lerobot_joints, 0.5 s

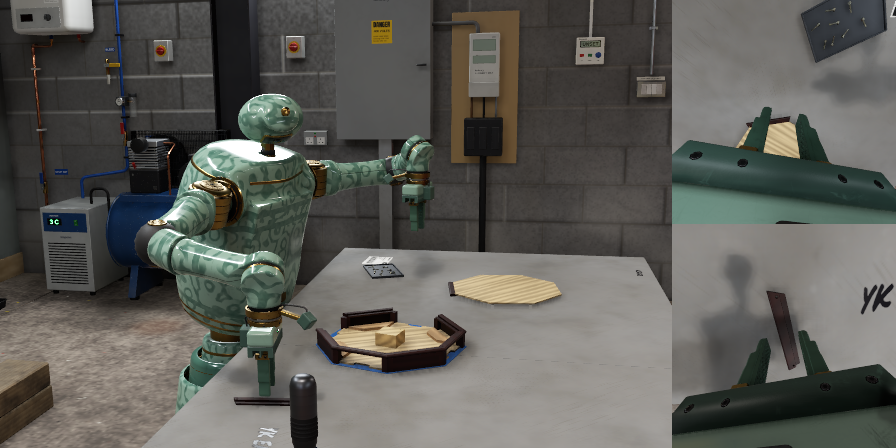R joints 89 76 -77 73 119 -103 5, 502 -584 796, -1 1 -100, 39 -92 -1, 38. L joints 101 67 -67 124 149 -135 -72, 439 299 931, 0 0 -100, 1 100 0, 33. Torso joints 180. Base. Camera 1293 -1760 1373, -47 86 -19, 88 47 -2
{"right_j1.pos": 88.6, "right_j2.pos": 76.4, "right_j3.pos": -76.9, "right_j4.pos": 73.1, "right_j5.pos": 119.5, "right_j6.pos": -102.8, "right_j7.pos": 5.3, "right_grip.pos": 35, "left_j1.pos": 101.1, "left_j2.pos": 66.7, "left_j3.pos": -66.8, "left_j4.pos": 124.0, "left_j5.pos": 149.3, "left_j6.pos": -135.3, "left_j7.pos": -71.7, "left_grip.pos": 30, "t1.pos": 180.0, "forward.pos": 0.0, "left.pos": 0.0, "turn_left.pos": 0.0}

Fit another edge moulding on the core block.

{"right_j1.pos": 85.7, "right_j2.pos": 75.8, "right_j3.pos": -77.1, "right_j4.pos": 71.8, "right_j5.pos": 117.2, "right_j6.pos": -97.7, "right_j7.pos": 2.3, "right_grip.pos": 31, "left_j1.pos": 101.1, "left_j2.pos": 66.7, "left_j3.pos": -66.8, "left_j4.pos": 124.0, "left_j5.pos": 149.4, "left_j6.pos": -135.3, "left_j7.pos": -71.7, "left_grip.pos": 30, "t1.pos": 180.0, "forward.pos": 0.0, "left.pos": 0.1, "turn_left.pos": 0.0}
